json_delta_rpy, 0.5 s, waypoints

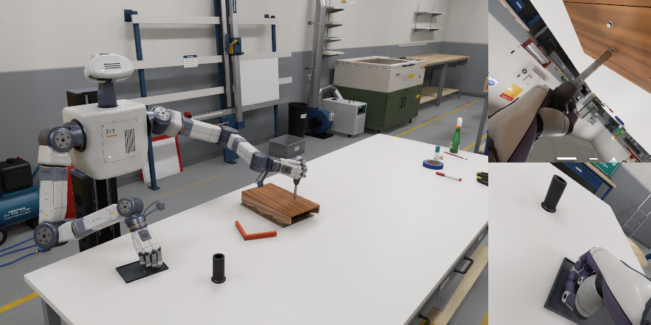R 500 -129 -3, 7 8 -99, 97 -22 5, 0, tips 18 40 104, 19 54 106, 7 44 67, -10 42 60, -22 40 54. L 597 599 191, 0 100 -10, -98 2 21, 0, tips 35 -64 103, 20 -39 66, 5 -37 66, -9 -31 64, -22 -30 63. Base. Camera 1545 -863 815, -63 71 -33, 74 67 3

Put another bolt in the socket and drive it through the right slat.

{"right": {"position": {"x": 0.4, "y": -0.9, "z": 8.3}, "rotation": {"roll": -0.2, "pitch": 0.1, "yaw": 0.0}, "thumb": {"thumb_x": 0.3, "thumb_y": 1.4, "thumb_z": -0.1}, "index": {"index_x": 0.2, "index_y": -1.4, "index_z": -0.2}, "middle": {"middle_x": 0.0, "middle_y": 0.0, "middle_z": -2.2}, "ring": {"ring_x": 0.0, "ring_y": 0.0, "ring_z": -1.0}, "little": {"little_x": 0.2, "little_y": 1.2, "little_z": -1.0}}, "left": {"position": {"x": 0.9, "y": -2.5, "z": 14.9}, "rotation": {"roll": -0.4, "pitch": -0.1, "yaw": -0.2}, "thumb": {"thumb_x": -0.1, "thumb_y": -1.5, "thumb_z": -0.5}, "index": {"index_x": 0.0, "index_y": -6.0, "index_z": -7.0}, "middle": {"middle_x": 0.0, "middle_y": -7.0, "middle_z": -7.0}, "ring": {"ring_x": -1.5, "ring_y": -10.3, "ring_z": -8.5}, "little": {"little_x": -0.7, "little_y": -11.0, "little_z": -15.1}}, "base": {"forward": 0.0, "left": -0.2, "turn_left": 0.0}}
